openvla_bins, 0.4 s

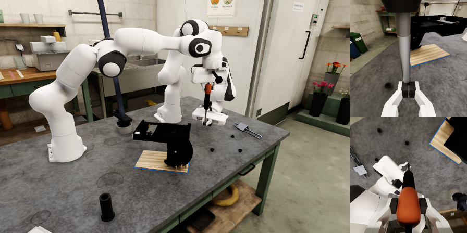R 174 -151 1098, -2 91 41, -94 13 -33, 34. L 172 40 1197, -48 54 -69, -87 -21 44, 2. Camera 649, 2 -91 -41

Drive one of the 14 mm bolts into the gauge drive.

126 127 128 128 128 128 0 128 128 128 128 128 128 0
